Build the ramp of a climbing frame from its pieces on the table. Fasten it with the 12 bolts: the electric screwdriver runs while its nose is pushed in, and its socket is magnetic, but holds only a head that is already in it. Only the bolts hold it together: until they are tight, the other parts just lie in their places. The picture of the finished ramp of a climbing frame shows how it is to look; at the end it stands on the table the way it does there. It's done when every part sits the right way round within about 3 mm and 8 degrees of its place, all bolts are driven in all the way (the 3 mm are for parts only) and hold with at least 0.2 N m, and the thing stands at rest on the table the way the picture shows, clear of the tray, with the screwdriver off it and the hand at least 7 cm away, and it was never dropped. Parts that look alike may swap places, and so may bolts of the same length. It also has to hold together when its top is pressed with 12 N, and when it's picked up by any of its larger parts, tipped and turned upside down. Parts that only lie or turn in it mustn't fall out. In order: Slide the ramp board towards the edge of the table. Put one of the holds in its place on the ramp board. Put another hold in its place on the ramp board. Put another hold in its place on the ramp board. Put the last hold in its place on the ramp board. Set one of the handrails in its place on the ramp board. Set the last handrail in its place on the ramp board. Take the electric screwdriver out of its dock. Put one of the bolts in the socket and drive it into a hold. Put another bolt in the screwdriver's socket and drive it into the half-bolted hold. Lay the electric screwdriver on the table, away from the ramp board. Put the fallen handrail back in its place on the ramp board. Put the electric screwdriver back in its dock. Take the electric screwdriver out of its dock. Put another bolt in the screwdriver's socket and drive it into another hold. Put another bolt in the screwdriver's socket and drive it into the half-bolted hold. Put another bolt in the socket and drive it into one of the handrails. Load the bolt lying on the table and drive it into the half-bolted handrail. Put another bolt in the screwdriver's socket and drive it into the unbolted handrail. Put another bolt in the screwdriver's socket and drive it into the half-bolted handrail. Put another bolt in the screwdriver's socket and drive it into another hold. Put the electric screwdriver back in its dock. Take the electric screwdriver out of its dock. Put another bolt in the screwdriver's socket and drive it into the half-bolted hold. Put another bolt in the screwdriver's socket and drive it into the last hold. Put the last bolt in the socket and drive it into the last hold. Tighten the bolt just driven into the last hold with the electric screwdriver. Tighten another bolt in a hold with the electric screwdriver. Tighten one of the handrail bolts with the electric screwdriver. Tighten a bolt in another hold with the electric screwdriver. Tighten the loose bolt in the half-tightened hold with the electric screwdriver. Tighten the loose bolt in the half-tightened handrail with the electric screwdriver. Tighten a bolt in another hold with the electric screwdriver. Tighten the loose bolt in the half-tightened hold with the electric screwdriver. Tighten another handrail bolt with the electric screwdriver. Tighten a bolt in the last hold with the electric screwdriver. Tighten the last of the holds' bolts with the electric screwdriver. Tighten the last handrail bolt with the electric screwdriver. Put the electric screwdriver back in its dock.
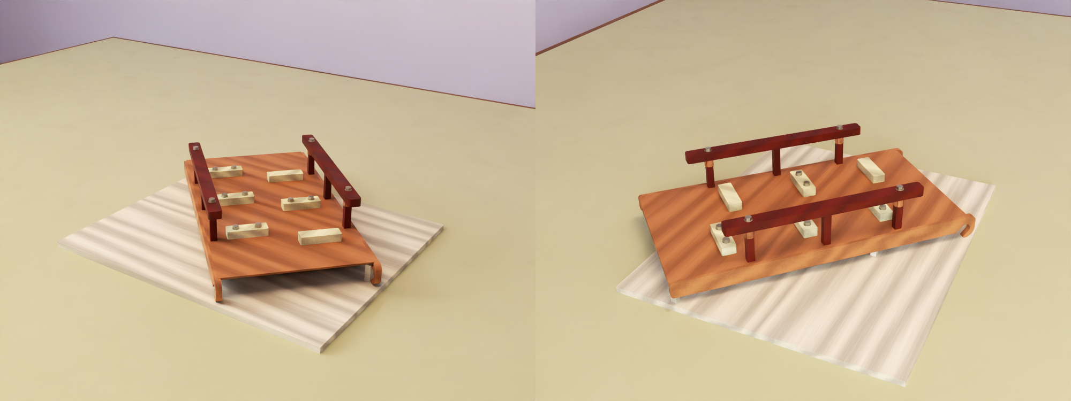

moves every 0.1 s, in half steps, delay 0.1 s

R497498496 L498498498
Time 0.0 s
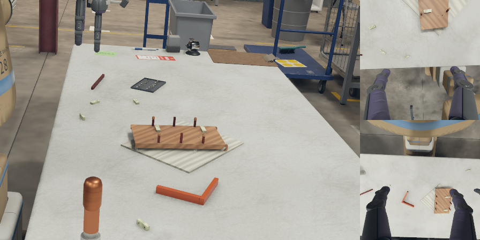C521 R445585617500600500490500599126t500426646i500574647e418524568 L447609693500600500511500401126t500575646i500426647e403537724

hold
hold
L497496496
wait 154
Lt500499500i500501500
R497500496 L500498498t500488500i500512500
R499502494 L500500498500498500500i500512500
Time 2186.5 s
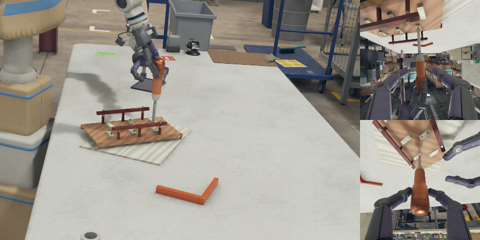C521 R494627687543590497513497599029t500477645i500522645e425550655 L491639704523530408597500524052t500535646i500467647e463589816

L512494445
L508496458i500501500
L504496469
L503496481
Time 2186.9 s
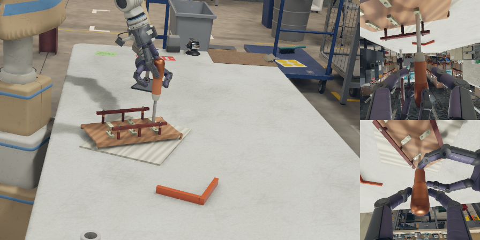C521 R494627687543590497513497599029t500477645i500522645e425550655 L494639691523531408597500524049t500533646i500467647e462590804

L500498492
hold
hold
hold
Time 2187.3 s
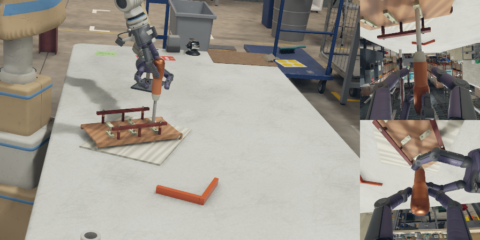C521 R494627687543590497513497599029t500477645i500522645e425550655 L495639688523531408597500525048t500533646i500468647e461590800

hold
L498496500
hold
Lt500498500i500502500
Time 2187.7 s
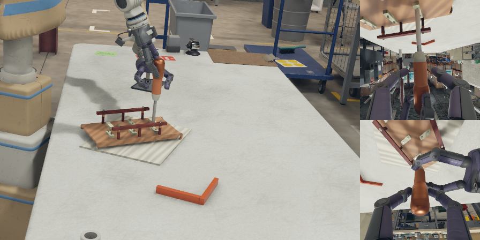C521 R494627687543590497513497599029t500477645i500522645e425550655 L495639688523531408597500525048t500533646i500468647e461590800

Lt500496499i500505499
Lt500491498i500512498
Lt500485496i500521494
Lt500478493i500531489
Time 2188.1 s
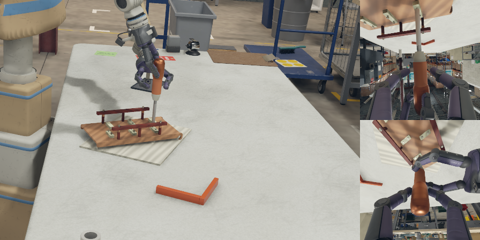C521 R494627687543590497513497599029t500477645i500522645e425550655 L495639688523531408597500525039t500528645i500473646e461590800

Lt500503502i500495502
Lt500504502i500495503
Lt500496500i500507499
Lt500486496i500520493
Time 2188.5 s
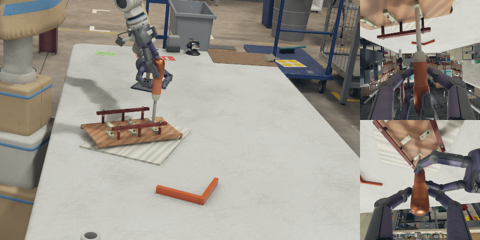C521 R494627687543590497513497599029t500477645i500522645e425550655 L495639688524531408597500525030t500524646i500478646e461590800

Lt500483494i500525490
Lt500487495i500520492
Lt500480491i500530486
Lt500478490i500531484
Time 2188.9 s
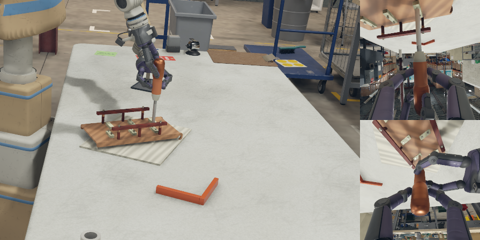C521 R494627687543590497513497599029t500477645i500522645e425550655 L495639688523531408597500525024t500521645i500481645e461590800

Lt500477490i500533484
hold
hold
hold
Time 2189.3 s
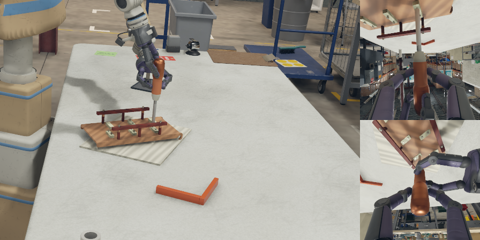C521 R494627687543590497513497599029t500477645i500522645e425550655 L495639688523531408597500525023t500521645i500481645e461590800

hold
hold
hold
hold
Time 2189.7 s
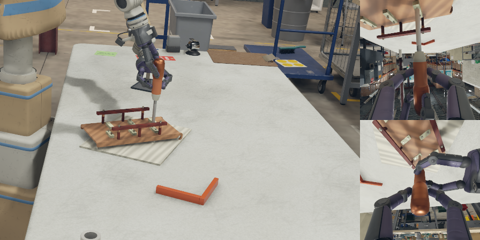C521 R494627687543590497513497599029t500477645i500522645e425550655 L495639688523531408597500525023t500521645i500481645e461590800

hold
hold
hold
hold
